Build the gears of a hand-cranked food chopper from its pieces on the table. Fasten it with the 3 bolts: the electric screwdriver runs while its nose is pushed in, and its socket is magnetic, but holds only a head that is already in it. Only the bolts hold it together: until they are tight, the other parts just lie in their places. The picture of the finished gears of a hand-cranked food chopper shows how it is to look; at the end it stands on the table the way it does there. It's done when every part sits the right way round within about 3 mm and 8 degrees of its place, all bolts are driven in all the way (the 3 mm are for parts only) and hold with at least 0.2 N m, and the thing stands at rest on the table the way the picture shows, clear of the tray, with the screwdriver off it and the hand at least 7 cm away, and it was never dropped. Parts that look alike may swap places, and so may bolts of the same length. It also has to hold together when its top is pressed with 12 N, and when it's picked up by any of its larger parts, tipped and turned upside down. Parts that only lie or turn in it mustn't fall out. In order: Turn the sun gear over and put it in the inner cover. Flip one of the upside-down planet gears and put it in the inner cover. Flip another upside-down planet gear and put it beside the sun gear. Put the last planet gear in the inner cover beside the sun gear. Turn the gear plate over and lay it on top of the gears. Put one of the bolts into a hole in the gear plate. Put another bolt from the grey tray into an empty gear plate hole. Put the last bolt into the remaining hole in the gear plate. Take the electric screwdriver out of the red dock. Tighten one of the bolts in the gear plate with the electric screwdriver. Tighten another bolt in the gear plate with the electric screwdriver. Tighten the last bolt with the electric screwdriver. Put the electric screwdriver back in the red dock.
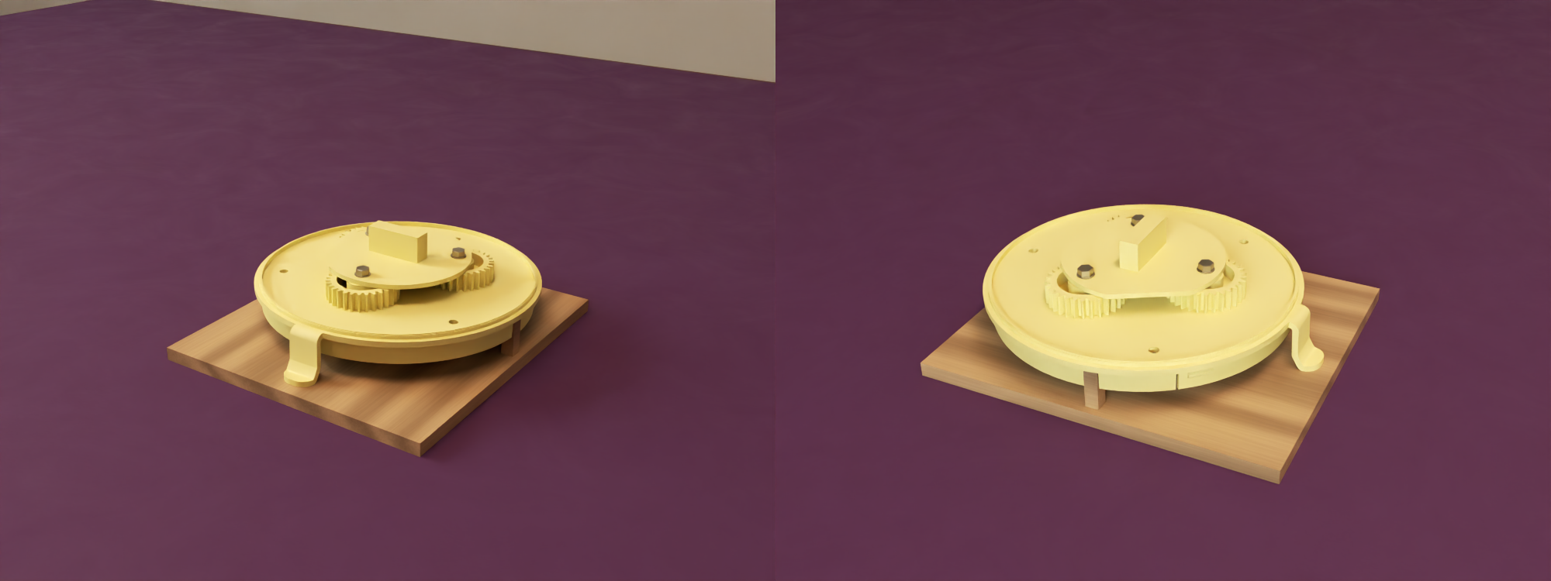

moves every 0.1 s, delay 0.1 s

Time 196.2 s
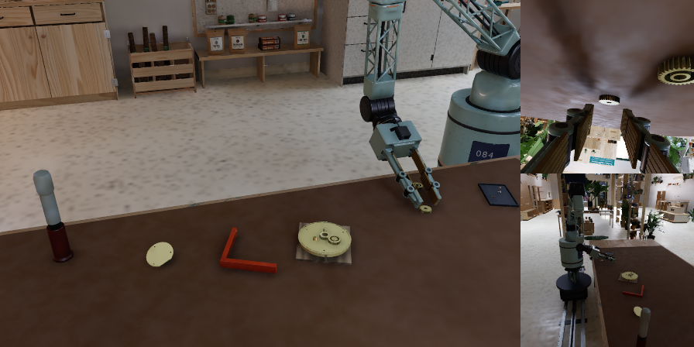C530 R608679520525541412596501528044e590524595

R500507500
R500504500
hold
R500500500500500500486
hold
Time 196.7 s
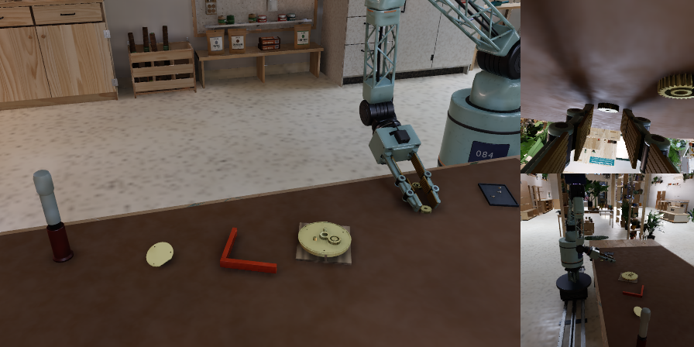C530 R608682520525541412596501528044e589527594

hold
hold
hold
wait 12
R500499500501500500500
R500497499504500501500
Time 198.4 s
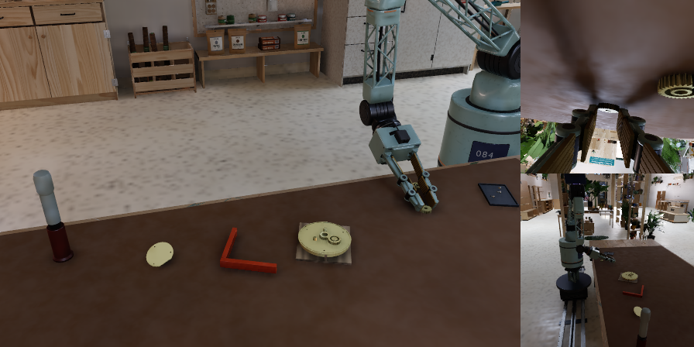C530 R608681520525542413596501528031e589526594

R500495498508500502500
R501493497513500504500
R501492497516500505500
R501494498519500506500
R500497498520500506500
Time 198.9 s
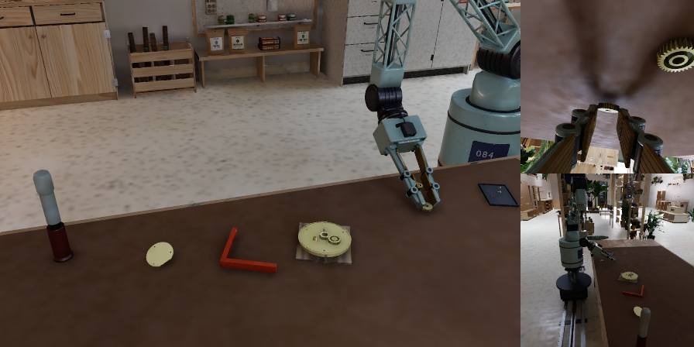C530 R608679519522561424596500528031e606509592

R501497498520500506500
R501498498520500506500
R501498498520500507500
R500499498520501507500
R500499498518501506500
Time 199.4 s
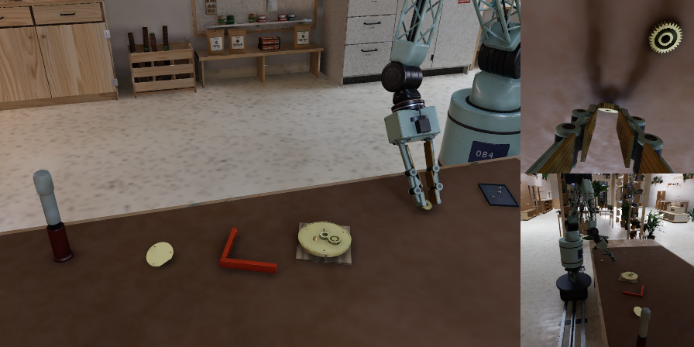C530 R608677518516584449596499528031e628494587

R500499498517500506500
R499499498516500506500
R500500498515500505500
R500501498514500505500
R500501498513500505500
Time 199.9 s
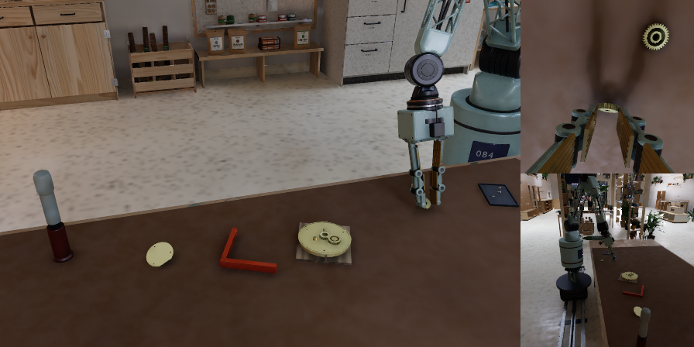C530 R608677518509596472596499528031e640491580

R501501498514500505500
R500502499516500505500
R501503499518500505500
R500503499519500506500
R500503499519500506500
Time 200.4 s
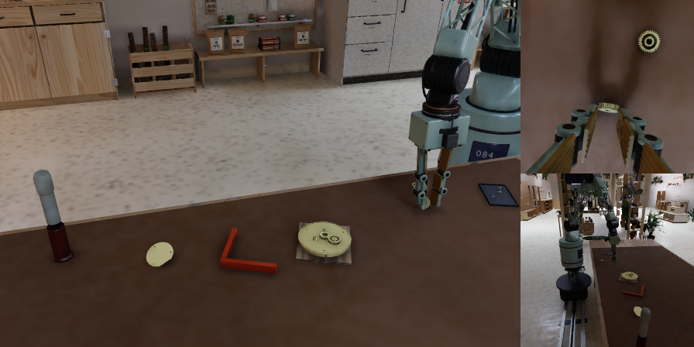C530 R609677517501600499596499528031e647494569

R500503500519500506500
R499504500517500506500
R500505499514500506500
R500506499512500505500
R500506499510500504500
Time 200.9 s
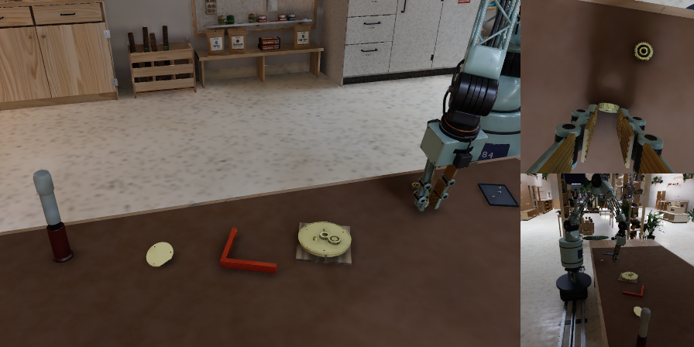C530 R609678516493596525596500527031e651503555

R501504498507499502500
R501503498504499501500
R501503497
R501503496499500500500
R501502496495500499500
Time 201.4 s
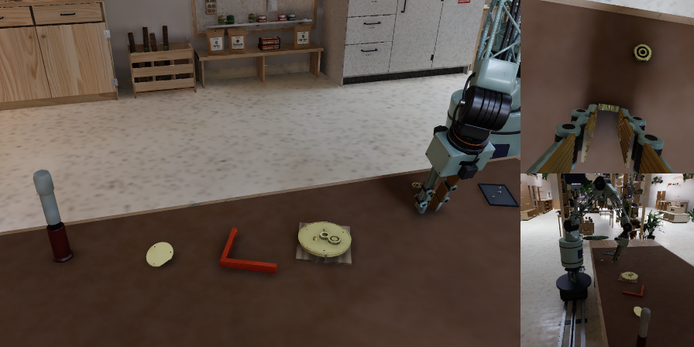C530 R609679514491594532596499528032e652507550

R501502497492500498500
R501502499489500497500
R501502499486500496500
R501502501484500495500
R500502501484500495500
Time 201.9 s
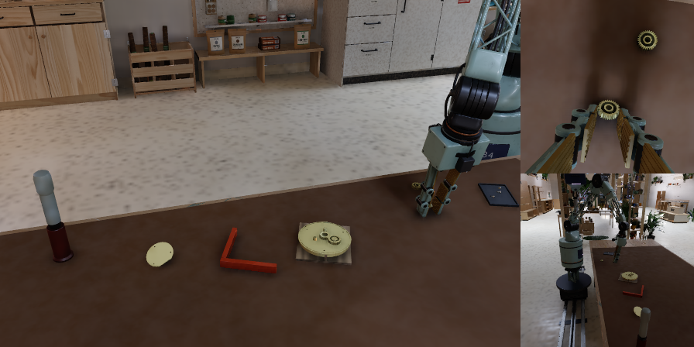C530 R610680513496599513596500528032e650501559

R499502501488500496500
R499500501492500497500
R500501500496500498500
hold
hold
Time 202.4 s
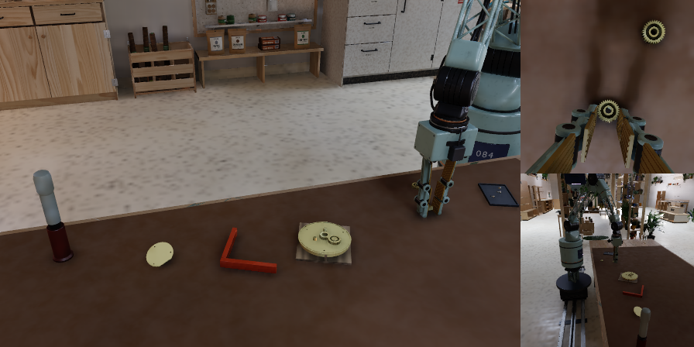C530 R609681513500600500596500528031e647497565

hold
hold
R500500501500500500511
hold
hold
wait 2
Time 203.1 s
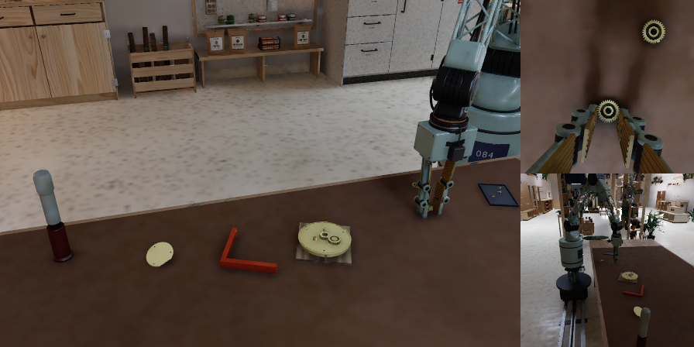C530 R609681514500600500596500528031e647497565

hold
hold
hold
hold
R500499501
R499499503
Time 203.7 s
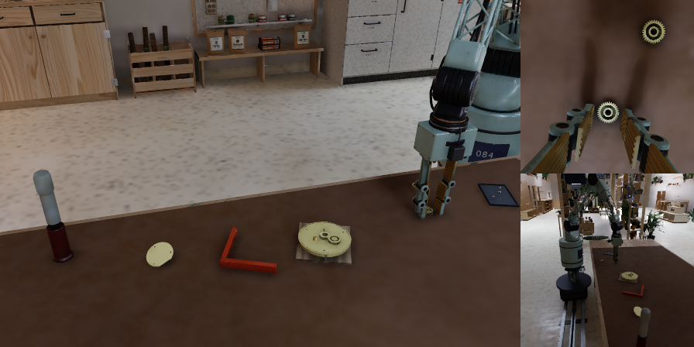C530 R609681514500600500596500528042e647497565

R498498506500500500505
R498498506
R498498505
R498499503
R499500501500500500497
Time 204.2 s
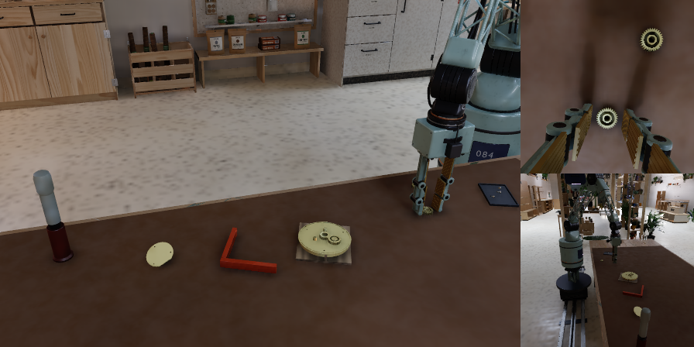C530 R608680516500600500596500528048e646496567

R500500500
hold
R500500500500500500507
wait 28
R501500499
R501501498
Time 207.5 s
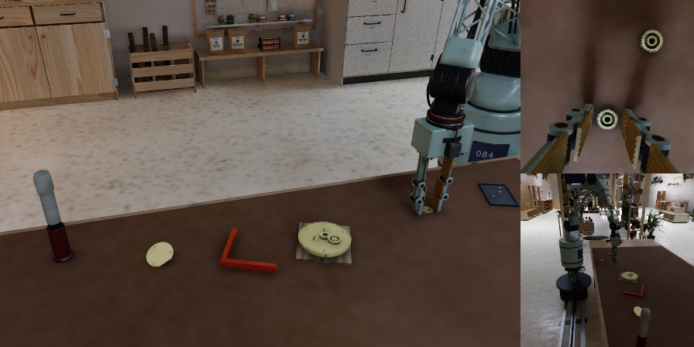C530 R609680516500600499596500528044e646496567

R501501498500499500500
R500502499
R500501499
R500501499500500500475
hold
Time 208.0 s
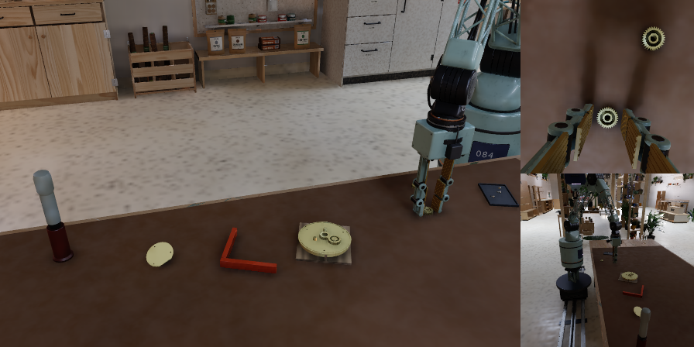C530 R609681515500600500596500529041e646497566

hold
hold
hold
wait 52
R500499500
hold
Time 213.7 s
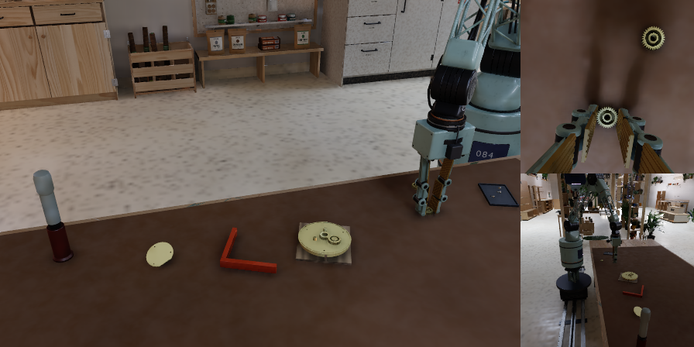C530 R609681515500600500596500529031e646497566

R500497501
R500492500
R499485500
R495480498
R488479496501502499500
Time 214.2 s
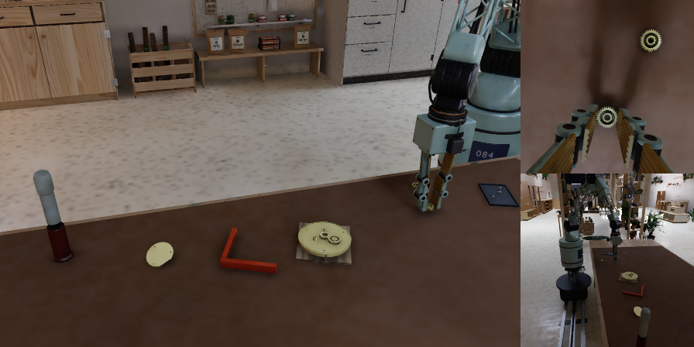C530 R608676515500600499596501529031e648495568

R477483491501504499500
R467489487502505499500
R459495484502506499500
R455498482501506500500
R454498481501507501500
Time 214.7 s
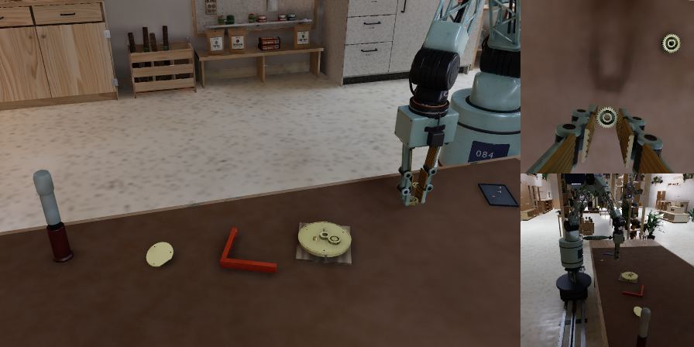C530 R591669509503600502598497520031e640499568

R453497481500507501500
R453497481500506502500
R453497481500506502500
R454498480500506502500
R453498480500506502500
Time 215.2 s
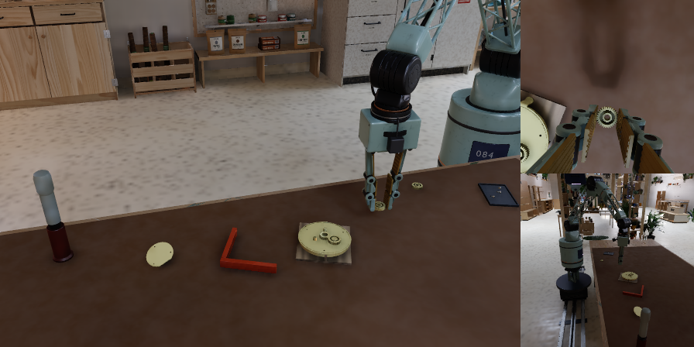C530 R566666498503600504600496509031e627512563

R453499480500506502500
R453500481500506502500
R455500482499505503500
R458501484499505503500
R465503487499504503500
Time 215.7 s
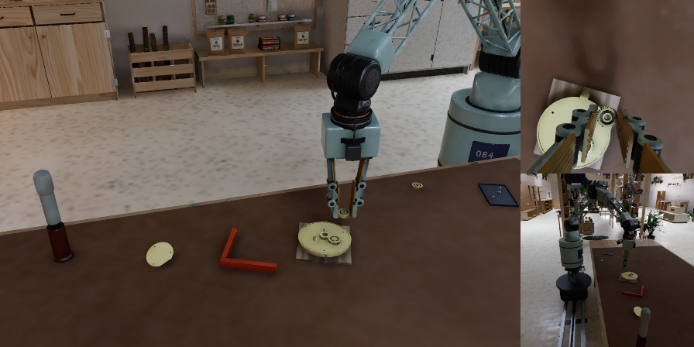C530 R543665489503600505600497498031e614528558

R473508490499503503500
R485511494
R494511497499501502500
R499510499
R501506499
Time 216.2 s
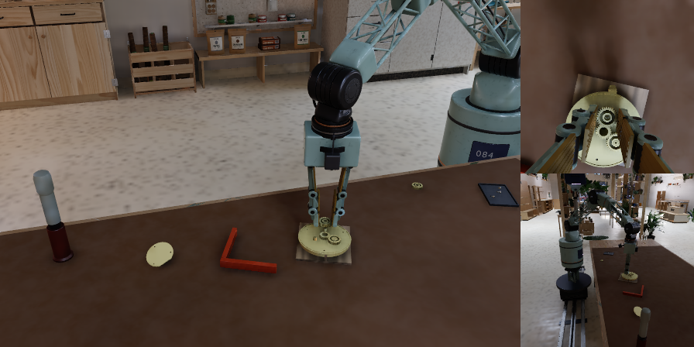C530 R535670486501600504600499495031e610535556

R501504499
R500502499
hold
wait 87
R501500500
R501500500500500501500
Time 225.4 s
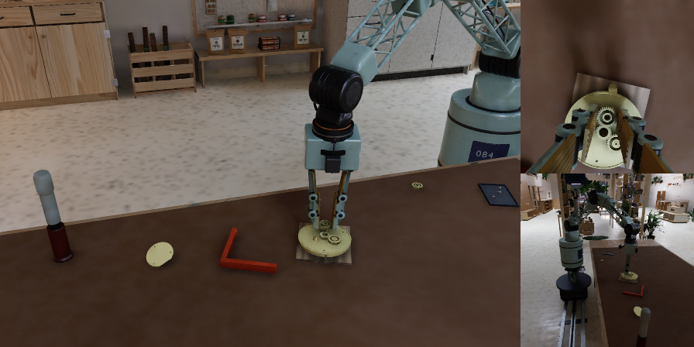C530 R535671486501600504600500495031e610536555

hold
hold
hold
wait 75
R500501500
R500503500
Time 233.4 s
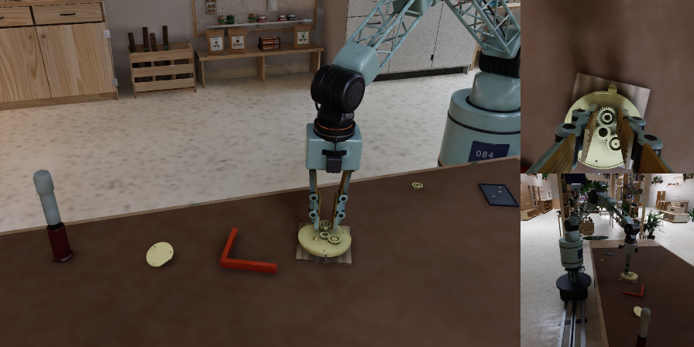C530 R535671486500600504600500495031e610535555

R500504500
R500503500
R500501500499500500500
hold
R500501500499500500500
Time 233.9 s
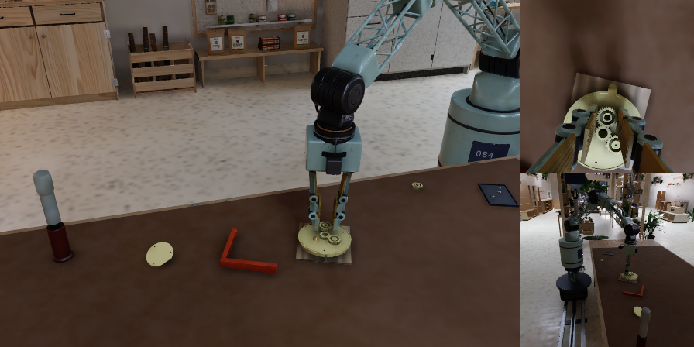C530 R535672486500600504600500495031e610535555

R500502500499500500500
R500501500498500500500
hold
R500501500499500500500
R500501500499500500500
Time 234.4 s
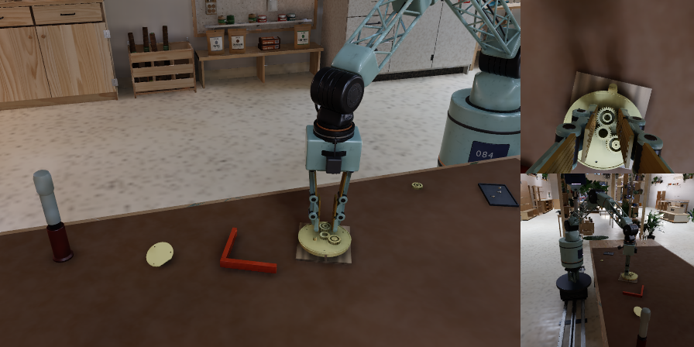C530 R535673486500600501600500495031e610534557

R500501500498500501500
hold
R500500500499500500500
hold
R500501500
